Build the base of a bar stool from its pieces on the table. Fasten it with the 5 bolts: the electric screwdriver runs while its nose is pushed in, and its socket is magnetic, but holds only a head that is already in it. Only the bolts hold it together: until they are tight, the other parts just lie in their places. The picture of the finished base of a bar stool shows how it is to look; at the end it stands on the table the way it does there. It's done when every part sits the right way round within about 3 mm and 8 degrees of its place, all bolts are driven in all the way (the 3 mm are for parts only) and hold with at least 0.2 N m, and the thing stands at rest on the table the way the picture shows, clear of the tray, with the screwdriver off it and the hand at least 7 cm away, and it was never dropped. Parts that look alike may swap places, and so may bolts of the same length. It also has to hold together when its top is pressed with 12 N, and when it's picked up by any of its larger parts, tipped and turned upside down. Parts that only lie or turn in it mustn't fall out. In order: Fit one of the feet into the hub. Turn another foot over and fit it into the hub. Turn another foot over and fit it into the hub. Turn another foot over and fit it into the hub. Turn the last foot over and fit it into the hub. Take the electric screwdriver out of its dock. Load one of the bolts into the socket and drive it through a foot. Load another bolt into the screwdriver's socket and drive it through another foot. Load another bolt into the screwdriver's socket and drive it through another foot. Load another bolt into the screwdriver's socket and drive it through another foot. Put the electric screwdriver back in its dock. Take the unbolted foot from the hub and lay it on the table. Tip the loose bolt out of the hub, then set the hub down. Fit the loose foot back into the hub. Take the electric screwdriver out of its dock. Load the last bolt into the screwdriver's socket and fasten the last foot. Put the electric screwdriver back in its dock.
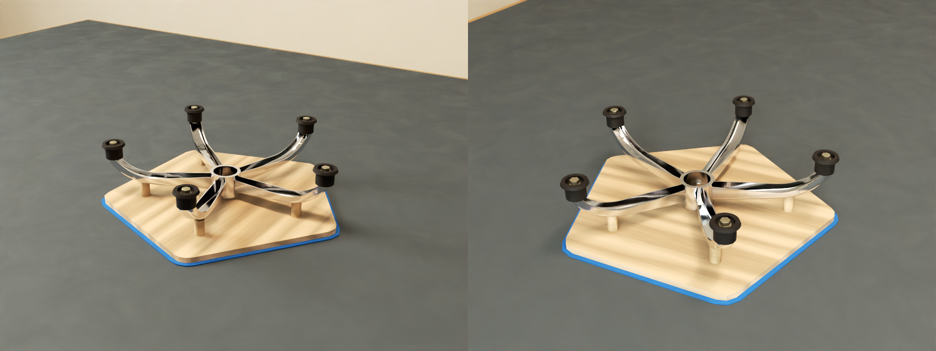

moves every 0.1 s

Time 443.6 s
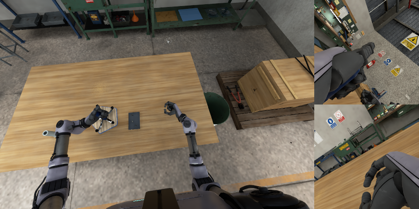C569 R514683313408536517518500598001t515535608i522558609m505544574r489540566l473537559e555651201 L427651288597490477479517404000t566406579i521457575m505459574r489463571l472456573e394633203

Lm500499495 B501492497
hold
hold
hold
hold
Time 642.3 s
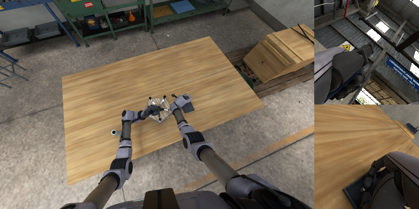C569 R558719343500600501573499568001t515535608i522558609m505543574r489540566l473537559e544638251 L501642286578467448479565427000t566406579i521460573m505461572r489464570l472456573e453645220

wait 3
R500500499t500502500i500498500
Rt500505500i499495500
hold
R500497500t500504500i499495500
Rt500503500i500496500
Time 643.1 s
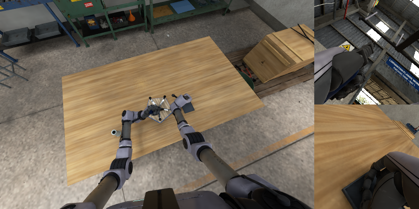C569 R558718343500600501573499568000t515539608i521553610m505543574r489540566l473537559e544638251 L501642286578467448479565427000t566406579i521460573m505461572r489464570l472456573e453645220

R500502500t500503500
Rt501501499i500498499
Rt501503498i500496497m500500498r500500498l500500498
Rm500500497r500500497
Rt501505498i499494497m500500497l500500497
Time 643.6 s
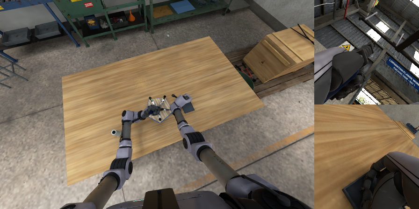C569 R558719343500600501573499568000t515540608i521552610m505543572r489540564l473537558e544638251 L501642286578467448479565427000t566406579i521460573m505461572r489464570l472456573e453645220

R500500500i500494496m500500497r500500497
Rt502506497i500493496m500500497r500500497l500500498
Rt502505498i500495496m500500497l500500498
Rm500500497r500500497l500500498
Rm500500497l500501498
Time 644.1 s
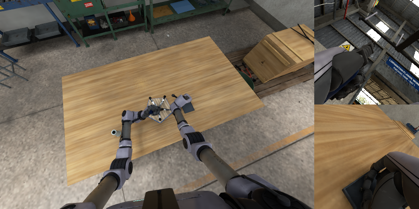C569 R558719343500600501573499568000t515540608i521552610m505544567r489540560l473537554e544638251 L501642286578467448479565427000t566406579i521460573m505461572r489464570l472456573e453645220

Rt502503499i500496497r500501498
Rm500501499l500501499
Rm500501500r500501500l500501500
Rm500500501
Rr500500501
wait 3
Ri500495497
hold
hold
R500500500 L500500501
R500498500 L500500503
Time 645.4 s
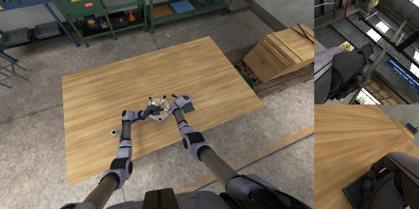C569 R558719343500600501573499568000t515540608i521552610m505544566r488541559l473539554e544638251 L501643286578467448479565427000t566406579i521460573m505461572r489464570l472456573e453645221

R500495500 L499500507
R499493500 L498500511
R498489500500499502500 L498500515
R496487499501499503500 L499500517
R493485497503497506500 L500500516
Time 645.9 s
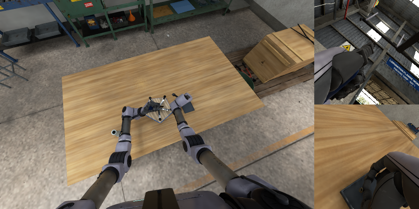C569 R557713342497600502572501569000t515540608i521552610m505544566r488541559l473539554e544640247 L500643293578466447479565427000t566406579i521460573m505461572r489464570l472456573e452643228

R489485494505495509500 L500499514
R486485492506494512500 L499499509
R483485490507493514500 L499500506
R482485490508492515500
R481486489508492515500
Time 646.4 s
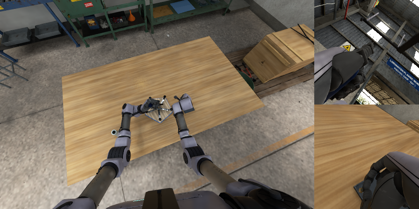C569 R547705338473596512562507578000t515540608i521551610m505544566r488541559l473539554e544645233 L500643296578467447479565427000t566406579i521460573m505461572r489464570l472456573e451641234

R482488491508492515500
R482489492508492515500
R483489493508493515500
R482490492508493515500
R482492492508492515500
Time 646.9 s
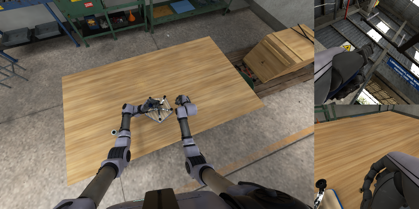C569 R537699334447583520549510587000t515540608i521551610m505544566r488541559l473539554e546648222 L500643296578467447478565427000t566406579i521460573m505461572r489464570l472456573e451641234

R482493492508492515500
R483493492508492515500
R483495492507492515500
R482496492507492516500
R481498492508492516500
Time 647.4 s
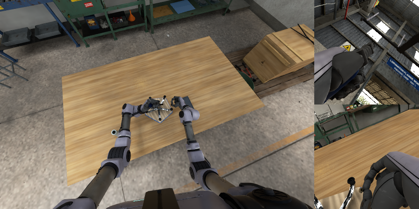C569 R526695329424562521533508594000t515540608i521551610m505544566r488541559l473539554e551649216 L500643296578467448478565427000t566406579i521460573m505461572r489464570l472456573e451641234

R481499492508492515500
R481500492507492515500
R482498492507493514500
R483495493506494512500
R485493493504496508500
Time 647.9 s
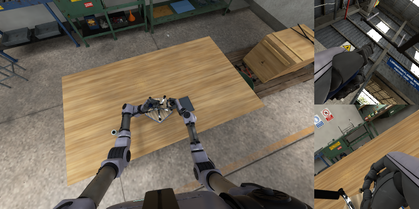C569 R515693325410540518520501598000t515540608i521551610m505544566r488541559l473539554e557649215 L500643296578467448479565427000t566406579i521460573m505461572r489464570l472456573e451641234

R488491494502497505500
R493492495501498503500
R497494497
R499496499
hold
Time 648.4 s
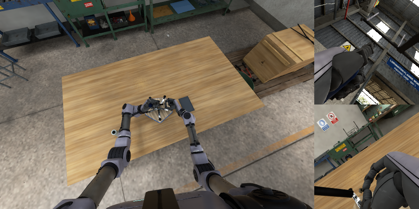C569 R512689323408536517518500598000t515540608i521551610m505544566r488541559l473539554e556649213 L500643296578467448479565427000t566406579i521460573m505461572r489464570l472456573e451641234

hold
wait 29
Rt502503499
hold
hold
hold
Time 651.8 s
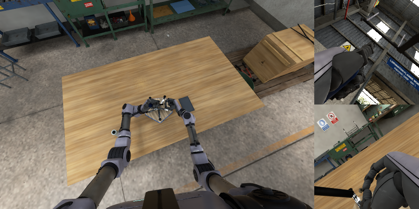C569 R512689323408536517518501598000t515540608i521551610m505544566r488541559l473539554e556649213 L500643296578467448479565427000t566406579i521460573m505461572r489464570l472456573e451641234

hold
hold
hold
hold
Rt501503499
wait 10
Ri500495496
hold
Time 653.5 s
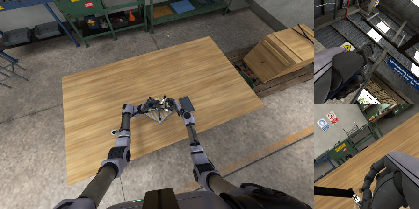C569 R512689323408536517518501598000t515540608i521551609m505544566r488541559l473539554e556649213 L500643296578467448479565427000t566406579i521460573m505461572r489464570l472456573e451641234

hold
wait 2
R499501500499498499500
R499501500497494497500
R498500501495491496500
R498500502494488495500
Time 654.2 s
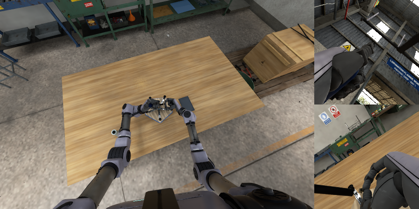C569 R512690323409540509511504599000t515540608i521551609m505544566r488541559l473539554e556649216 L500643296578467448479565427000t566406579i521460573m505461572r489464570l472456573e451641234

R497501501493487494500
R497500500493487494500
R497500500492487494500
R498499500492487494500
R498498501494488494500
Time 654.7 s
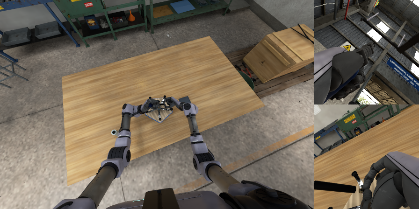C569 R511690322414548482489517598000t515540608i521551609m505544566r488541559l473539554e557647227 L500643296578467448479565427000t566406579i521460573m505461572r489464570l472456573e451641234

R497499500495489495500
R497499500496493497500
R498498499
hold
hold
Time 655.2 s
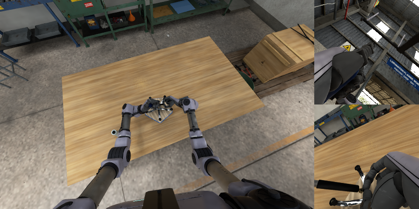C569 R510690321419551470480524595000t515540608i521551609m505544566r488541559l473539554e556646232 L500643296578467448479565427000t566406579i521460573m505461572r489464570l472456573e451641234

hold
hold
hold
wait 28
R499500501
R498499502
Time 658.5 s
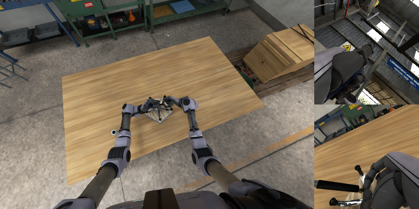C569 R510690322419551470480523595000t515540608i521551609m505544566r488541559l473539554e555646232 L500643296578467448479565427000t566406579i521460573m505461572r489464570l472456573e451641234

hold
R499498501
hold
hold
R499499500
R499499500500499500500
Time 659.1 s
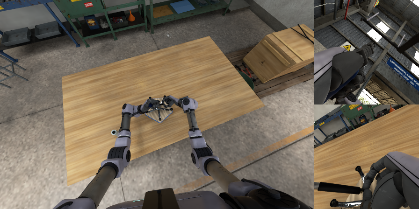C569 R509689322419551470480523595000t515540608i521551609m505544566r488541559l473539554e555646232 L500643296578467448479565427000t566406579i521460573m505461572r489464570l472456573e451641234

R500499500498496498500
R500499501496493497500
R500499502497494498500
R500500501499498499500
R500500500503505502500
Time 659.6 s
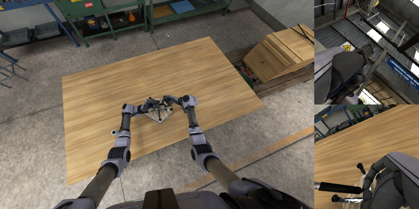C569 R509689322423552463474528592000t515540608i521551609m505544566r488541559l473539554e555645236 L500643296578467448479565427000t566406579i521460573m505461572r489464570l472456573e451641234

R500501499506512505500
R500501498507512505500
R500501498505509504500
R500499500501502501500
R500499500497495498500
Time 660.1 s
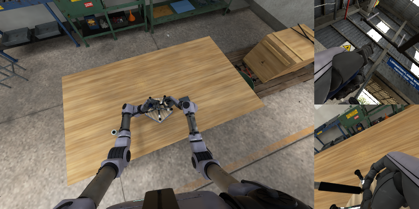C569 R509689322416549478486519597000t515540608i521551609m505544566r488541559l473539554e555647228 L500643296578467448478565427000t566406579i521460573m505461572r489464570l472456573e451641234

R500498502496493497500
R500499501497495498500
R500500500499497499500
hold
hold
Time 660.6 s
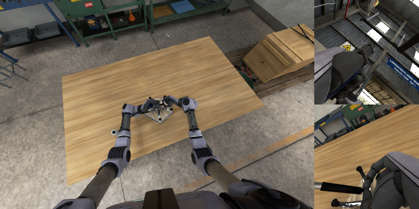C569 R509688322419551470479523595000t515540608i521551609m505544566r488541559l473539554e555646232 L500643296578467447479565427000t566406579i521460573m505461572r489464570l472456573e451641234

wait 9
L500499500501500500500
hold
hold
hold
hold
hold
hold
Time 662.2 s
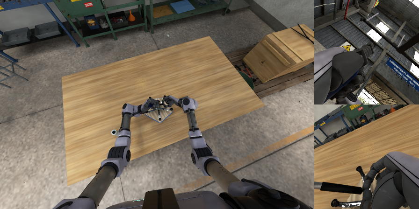C569 R509688322419551470479523595000t515540608i521551609m505544566r488541559l473539554e555646232 L500643296578466447479565427000t566406579i521460573m505461572r489464570l472456573e451640234

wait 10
Rt501502500i500497498
Rt500501500i500499500
Rt500499500i500501500
hold
Rt500499500i500501500
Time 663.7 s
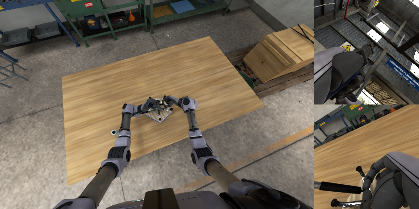C569 R509689322419551470479523595000t515539608i521552609m505544566r488541559l473539554e555646232 L500643296578467447479565427000t566406579i521460573m505461572r489464570l472456573e451640234

Rt500498500i500502500
Rt500496500i500504500
Rt500496500i500504500
Ri500504500m500500504r500499503l500499503
Ri500503500m500500506r500499505l500499504
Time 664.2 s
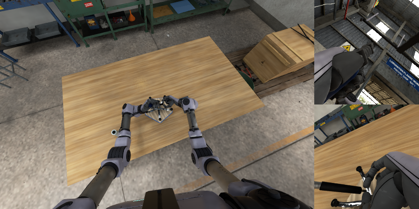C569 R509689322419551470479523595001t515535608i522557609m505544569r489541561l473538555e555646232 L500643296578467447479565427000t566406579i521460573m505461572r489464570l472456573e451640234

Rm500500506r500499505l500499504
Rr500500504l500499503
Rm500500502r500500502
hold
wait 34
R501500501 L500500502500500501500
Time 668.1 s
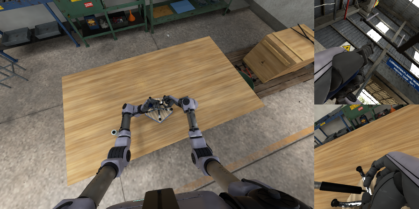C569 R509689322419551470479523595002t515534608i522559609m505544574r489540566l473537559e555646232 L500643296578467447479565427000t566406579i521460573m505461572r489464570l472456573e451640234

R502499501 L500500504499499501500
R505498503500500499500 L499499510498497503500
R510497505501499499500 L497498518496495505500
R512495506502498498500 L496497527493493507500
R510492505504495496500 L496497534491492508500
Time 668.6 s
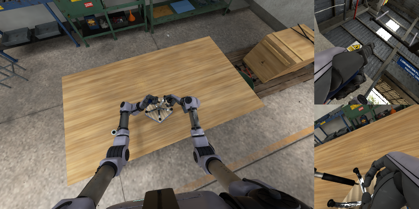C569 R513687324421553469478522595002t515534608i522559609m505544574r489540566l473537559e558646234 L499643306584469456480557420000t566406579i521460573m505461572r489464570l472456573e449640235

R506490503507493493500 L497498537490491510500
R502490501510490492500 L497497538489490510500
R499490500510489491500 L498497537489489510500
R499491500510489490500 L499498536489489510500
R498490500511488490500 L499498537489489511500
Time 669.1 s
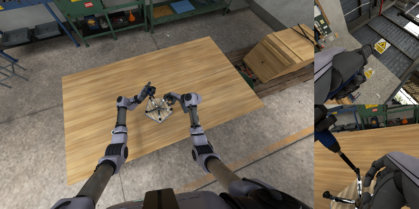C569 R515683324437571467463510592002t515534608i522559609m505544574r489540566l473537559e556645236 L498642326595478478486536408000t566405579i521460573m505461572r489464570l472456573e448639238

R498490500511488490500 L499498537489490511500
R499490500511489490500 L500499534491491509500
R500490499511488490500 L500503530492492508500
R499490499511488490500 L500507522494493506500
R498490499510489491500 L500510512496496504500
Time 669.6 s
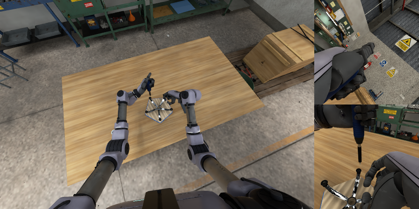C569 R515678324458587472445500584002t515534608i522559609m505544574r489540566l473537559e550644237 L498645341599489493495521402000t566405579i521460573m505461572r489464570l472456573e449636243

R498491498509489491500 L500510505
R498492499509491492500 L500508502
R498494499507493494500 L500505501500499501500
R499497499504495496500
R500499500502497497500
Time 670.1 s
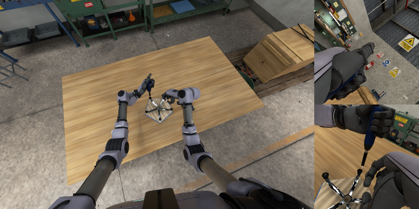C569 R515675323472594479434498575002t515534608i522559609m505544574r489540566l473537559e545644237 L498648342599490494496520402000t566405579i521460573m505461572r489464570l472456573e449635244

L500500501500500501500
R500500500 L500500501
hold
hold
hold
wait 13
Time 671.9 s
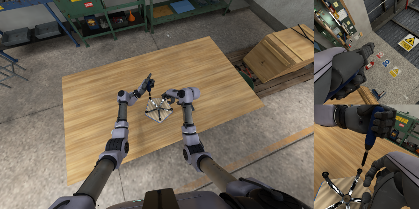C569 R515675323473594479434498575002t515534608i522559609m505544574r489540566l473537559e544644237 L498648342599490494496520402000t566405579i521460573m505461572r489464570l472456573e449635244

hold
hold
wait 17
L500501499
L499504498
L499507498
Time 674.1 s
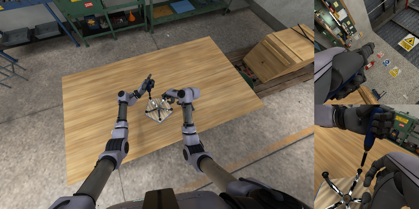C569 R515675323473594479434498575002t515534608i522559609m505544574r489540566l473537559e544644237 L498649342599490494496520402000t566405579i521460573m505461572r489464570l472456573e449635244

L499509499
L499508500
L500507500
L501504500
L501502500
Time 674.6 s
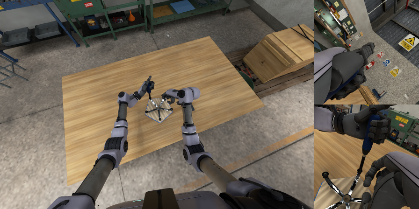C569 R515675323473594479434498575002t515534608i522559609m505544574r489540566l473537559e544644237 L498653341599490494496520402000t566405579i521460573m505461572r489464570l472456573e448634245

hold
hold
hold
hold
hold
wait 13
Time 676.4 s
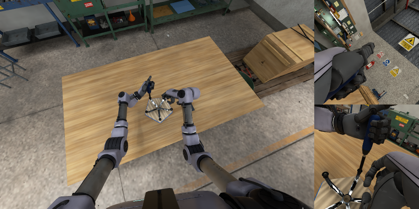C569 R515675323473594479434498575002t515534608i522559609m505544574r489540566l473537559e544644237 L498653341599490494496520402000t566405579i521460573m505461572r489464570l472456573e448634245

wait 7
L500500500
hold
L499500500
L499500500
L500501500
hold
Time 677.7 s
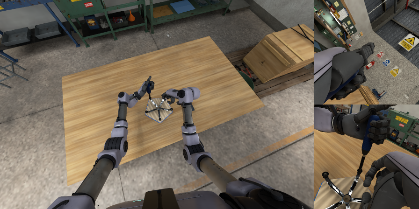C569 R515675323473594479434498575002t515534608i522559609m505544574r489540566l473537559e544644237 L498653341599490494496519402000t566405579i521460573m505461572r489464570l472456573e448634245

L500501501
L500502501
L500503501
L500504501
L500505501
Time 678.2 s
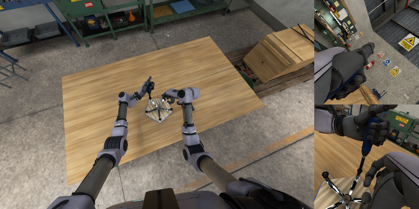C569 R515675323473594479434498575002t515534608i522559609m505544574r489540566l473537559e544644237 L498655341599490494496519402000t566405579i521460573m505461572r489464570l472456573e447633247

L500504501500500501500
hold
L500500500
hold
hold
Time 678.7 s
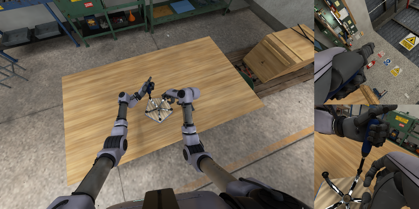C569 R515675323473594479434498575002t515534608i522559609m505544574r489540566l473537559e544644237 L498655341599490494496519402000t566405579i521460573m505461572r489464570l472456573e447633247

hold
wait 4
L499502500
hold
L499503500
hold
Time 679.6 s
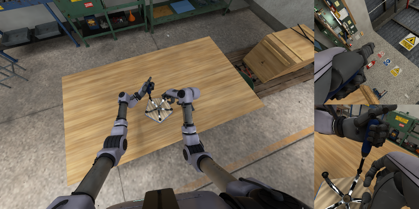C569 R515675323473594479434498575002t515534608i522559609m505544574r489540566l473537559e544644237 L498656342599490494496519402000t566405579i521460573m505461572r489464571l472456573e447633247

hold
hold
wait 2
L500503499
hold
hold
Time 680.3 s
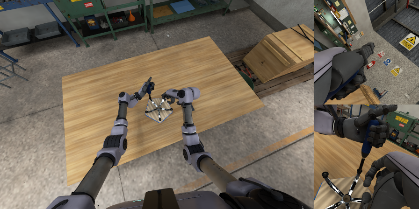C569 R515675323473594479434498575002t515534608i522559609m505544574r489540566l473537559e544644237 L498656342599491494496519402000t566405579i521460573m505461572r489464571l472456573e447633248

hold
L499503499
hold
hold
L499503498
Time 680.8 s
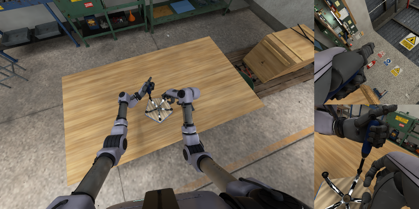C569 R515675323473594479434498575002t515534608i522559609m505544574r489540566l473537559e544644237 L498656342599491494496519402000t566405579i521460573m505461572r489464571l472456573e447632248

hold
hold
L499503499
hold
L499503499
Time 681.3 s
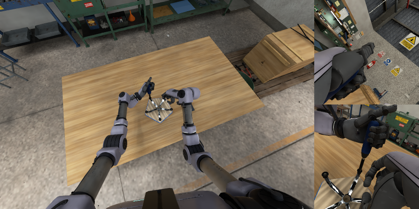C569 R515675323473594479434498575002t515534608i522559609m505544574r489540566l473537559e544644237 L498657342599491494496519402000t566405579i521460573m505461572r489464571l472456573e447632248

hold
hold
L499503498
hold
hold
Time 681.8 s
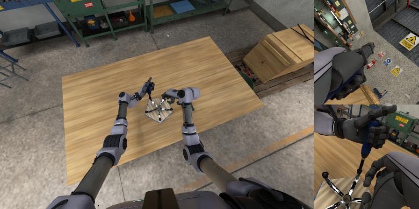C569 R515675323473594479434498575002t515534608i522559609m505544574r489540566l473537559e544644237 L498657342599491494496519402000t566405579i521460573m505461572r489464571l472456573e447632248

L499503499
hold
L499503499
hold
hold
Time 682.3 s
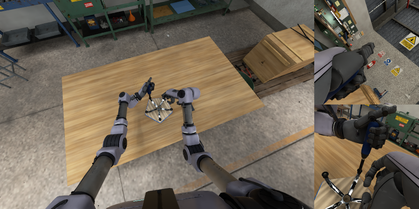C569 R515675323473594479434498575002t515534608i522559609m505544574r489540566l473537559e544644237 L498657342599491494496519402000t566405579i521460573m505461572r489464571l472456573e447632249

L499503498
Ll500501498
Li500500495
hold
L498503499
